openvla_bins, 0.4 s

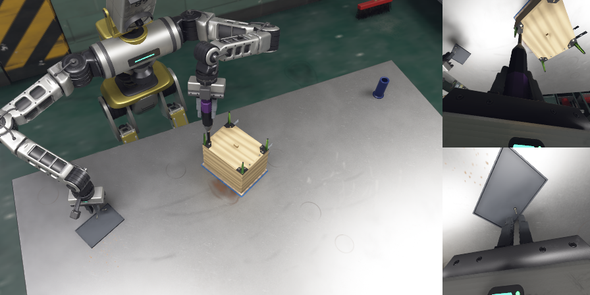R -447 218 1481, 0 57 82, -100 7 -4, 11. L -47 -109 1357, -2 80 61, 99 9 -8, 34. Base. Camera 2148, -1 -57 -82

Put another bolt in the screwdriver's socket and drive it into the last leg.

128 138 137 128 130 131 27 128 131 133 128 128 128 55 128 128 128
